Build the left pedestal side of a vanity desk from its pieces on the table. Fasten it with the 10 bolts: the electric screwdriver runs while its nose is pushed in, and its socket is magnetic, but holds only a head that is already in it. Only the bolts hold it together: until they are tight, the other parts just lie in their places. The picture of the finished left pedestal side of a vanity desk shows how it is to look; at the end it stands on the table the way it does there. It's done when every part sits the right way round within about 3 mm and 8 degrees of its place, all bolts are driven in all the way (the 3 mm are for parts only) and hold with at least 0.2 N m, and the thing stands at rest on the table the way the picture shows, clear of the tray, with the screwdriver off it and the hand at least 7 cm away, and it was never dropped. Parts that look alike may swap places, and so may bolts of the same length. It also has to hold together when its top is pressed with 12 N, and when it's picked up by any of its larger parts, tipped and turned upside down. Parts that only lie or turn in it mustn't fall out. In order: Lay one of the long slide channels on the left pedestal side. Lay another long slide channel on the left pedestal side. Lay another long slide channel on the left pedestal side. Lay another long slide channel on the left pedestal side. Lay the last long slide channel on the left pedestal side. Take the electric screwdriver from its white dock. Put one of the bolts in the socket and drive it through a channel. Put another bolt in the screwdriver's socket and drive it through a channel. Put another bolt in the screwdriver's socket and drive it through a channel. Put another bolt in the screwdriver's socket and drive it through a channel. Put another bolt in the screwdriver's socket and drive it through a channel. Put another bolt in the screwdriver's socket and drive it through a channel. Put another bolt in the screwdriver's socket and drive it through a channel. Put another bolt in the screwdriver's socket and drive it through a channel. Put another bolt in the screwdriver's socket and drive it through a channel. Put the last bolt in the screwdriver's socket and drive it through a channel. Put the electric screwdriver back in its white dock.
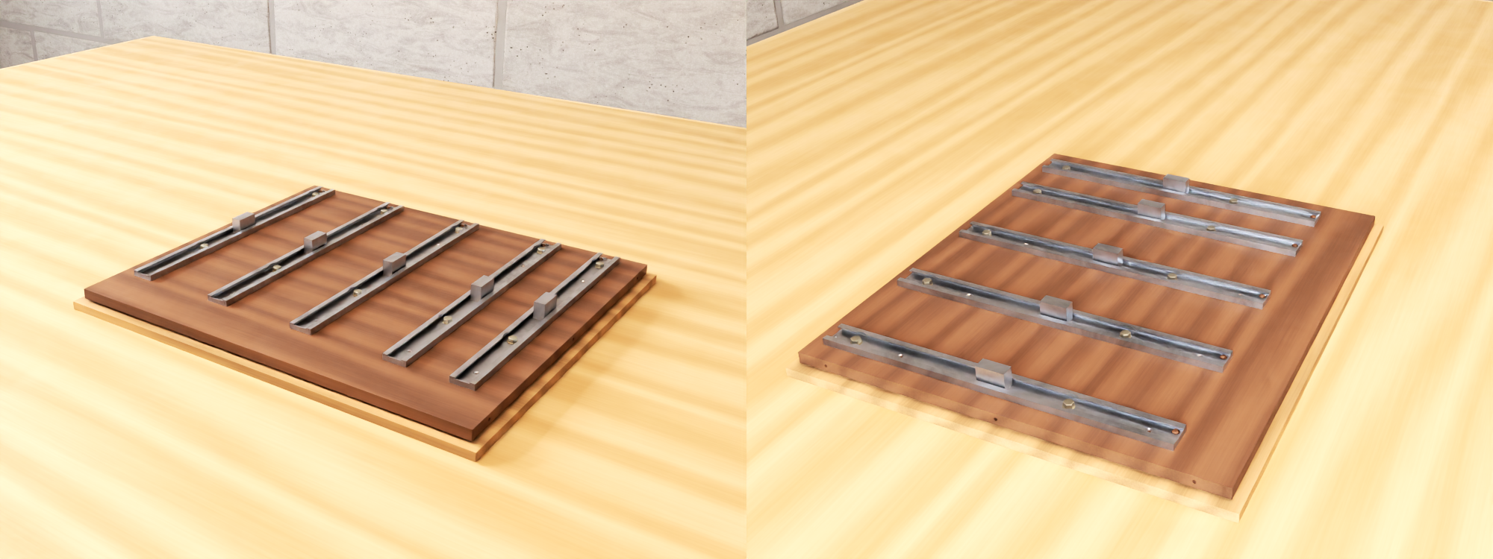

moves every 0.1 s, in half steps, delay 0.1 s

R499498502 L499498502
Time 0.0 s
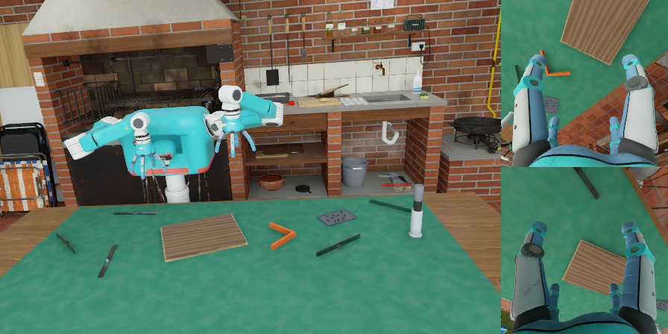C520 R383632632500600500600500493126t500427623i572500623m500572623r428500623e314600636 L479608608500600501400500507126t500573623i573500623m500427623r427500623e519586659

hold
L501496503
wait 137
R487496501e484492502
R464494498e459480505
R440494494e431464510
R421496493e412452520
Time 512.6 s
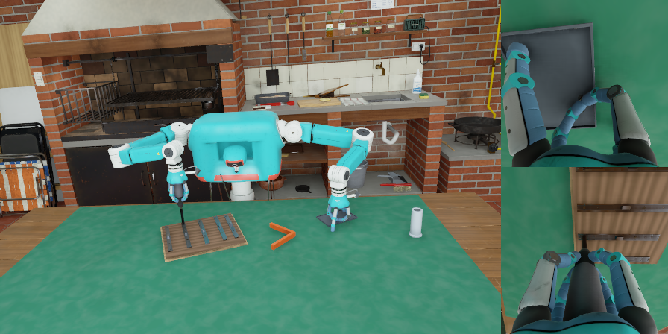C520 R415660619499600501452500412023t500483623i516500623m500519622r482500622e351618649 L581695610499600500589500454000t500505611i591500613m500494611r412500615e619626669

R499496502t501522487i471496481m505472483r527497484 L497480501i497500502
R499482502t501522487i471496481m505472483r527497485 L492462499i498500502
R497466501t501522487i471496481m505472483r527497485e498476499 L484444498i498500501
R498456490499500491500t501523486i469496478m505472482r527497484 L472438495500508500500
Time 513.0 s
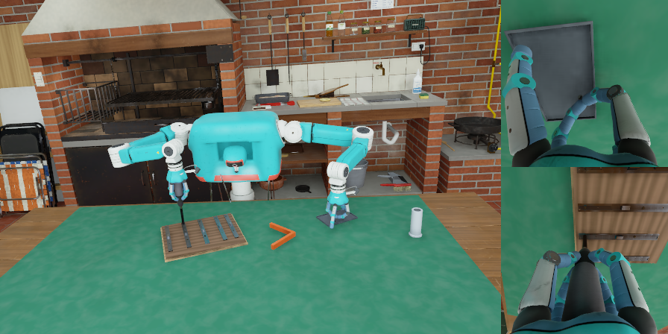C520 R415658619499600502452501412023t500483623i516500623m500519622r481500623e351617649 L580690610499600500589500454000t500505611i588500615m500494611r413500616e620624669

R501456477500500480500t501523486i469496478m505472482r527497483 L458440491500522500500i499500501
R502480460501500461500t501522486i469496479m505472482r527497483 L440454484499546502500
R501508440502500444500t501522486i470496479m505472482r527497483 L429472479499570502500
R500526426502500434500t501522487i470496480m505472483r527497484 L420486478499588502500
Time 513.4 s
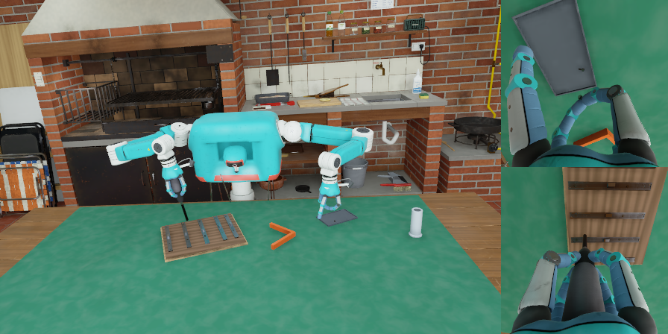C520 R416653612520598502453511412023t500483623i516500623m500519622r481500623e348615651 L569680607499600500574501433000t500505611i587500616m500494611r413500616e618623663

R504532422501500429500t501522486i470496479m505472482r527497483 L418492479497596501500
R507536416500500426500t501522486i470496479m505472482r527497483 L417498481497600501500
R504538413500502426500t501522486i469496479m505472482r527497483 L417498481497600501500
R505540415501502431500t501522487i469496479m505472483r527497484 L413500479497600503500
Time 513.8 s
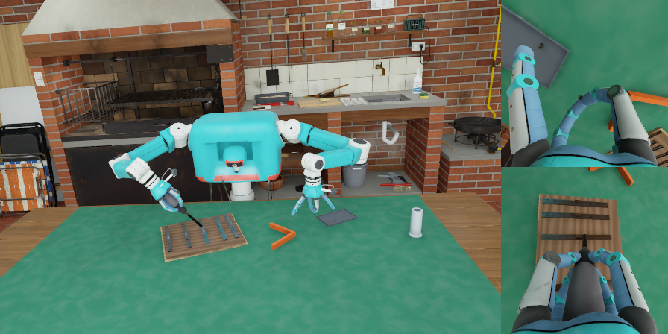C520 R418660594567574503466535413023t500483623i516500623m500519622r482500623e347631656 L551679602498600500511500401000t500505611i586500616m500494611r413500616e610631649

R513542423499500439500t501522487i469496479m505472482r527497483 L412502476497600503500
R529546447500500454500t501522487i470496479m505472482r527497483 L415500475495600502500
R545548471498500473500t501522486i470496479m505472482r527497483 L418494474495600502500
R548544488498500488500t501522487i470496479m505472483r527497484 L417492476495600502500
